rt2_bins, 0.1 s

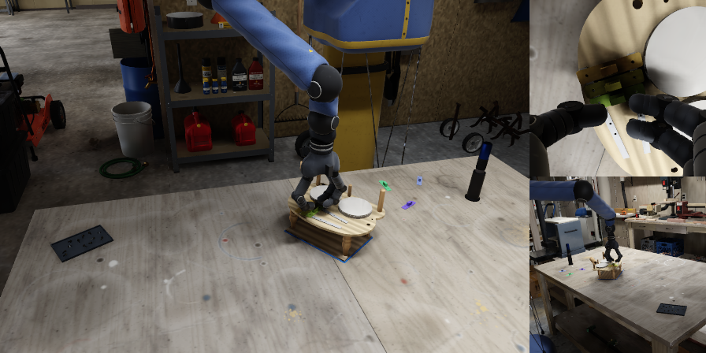R 732 -468 114, 0 0 -100, -25 97 0, 20, tips 0 -22 159, 15 21 160, -15 20 160. Base. Camera 1686 -843 793, -84 20 -50, 23 97 0

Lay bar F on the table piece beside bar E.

0 130 128 132 128 128 128 220 128 128 128 128 128 128 128 128 128 128 128 128
